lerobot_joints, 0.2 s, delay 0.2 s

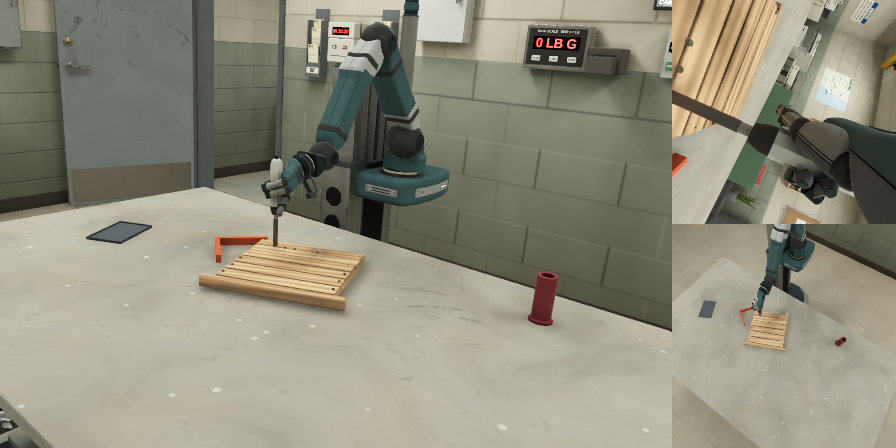R joints 89 29 121 -48 -72, 39 -631 154, -57 -75 -34, 77 -63 12, 0, tips 65 96 79, 21 32 68, 4 34 59. Torso joints 508. Base. Camera 977 -1580 501, -57 77 -29, 79 60 6
{"j1.pos": 89.5, "j2.pos": 28.5, "j3.pos": 120.7, "j4.pos": -47.9, "j5.pos": -72.1, "grip.pos": 0, "thumb_x.pos": 64.8, "thumb_y.pos": 95.7, "thumb_z.pos": 78.6, "index_x.pos": 21.5, "index_y.pos": 32.0, "index_z.pos": 68.1, "middle_x.pos": 4.4, "middle_y.pos": 33.5, "middle_z.pos": 58.9, "t1.pos": 507.8, "forward.pos": 0.0, "left.pos": 0.0, "turn_left.pos": 0.0}

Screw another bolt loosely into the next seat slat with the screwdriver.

{"j1.pos": 89.5, "j2.pos": 28.4, "j3.pos": 120.5, "j4.pos": -47.6, "j5.pos": -72.2, "grip.pos": 0, "thumb_x.pos": 64.2, "thumb_y.pos": 95.4, "thumb_z.pos": 79.5, "index_x.pos": 22.1, "index_y.pos": 34.0, "index_z.pos": 63.0, "middle_x.pos": 4.9, "middle_y.pos": 38.4, "middle_z.pos": 54.3, "t1.pos": 507.6, "forward.pos": 0.0, "left.pos": 0.0, "turn_left.pos": 0.0}
